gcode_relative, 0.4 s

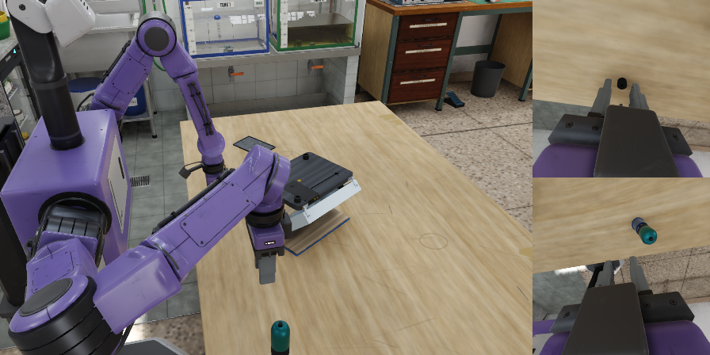R 401 -298 263, 0 1 -100, 0 -100 -1, 30. L 357 241 36, -1 0 -100, -1 -100 0, 34. Base. Camera 292 -844 827, 17 82 -55, 98 -22 -1

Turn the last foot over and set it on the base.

T2 G91 G1 X0.0 Y-0.1 Z-8.9
